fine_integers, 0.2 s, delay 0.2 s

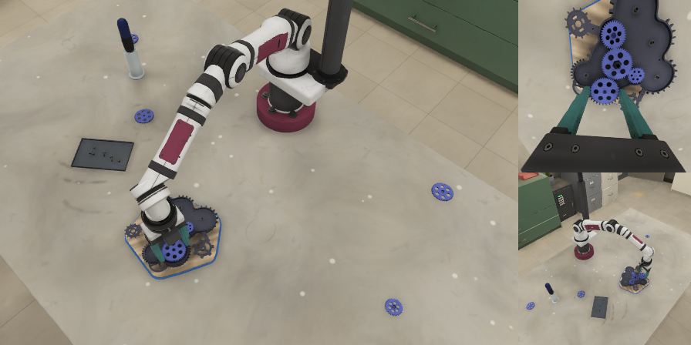R 528 120 54, -2 1 -100, -98 18 2, 55. Camera 731 574 1024, -42 -39 -82, -68 73 0
52799,12046,5364,19993,-24069,-284,5507

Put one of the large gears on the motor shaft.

52813,12039,5001,19998,-24080,-284,5152
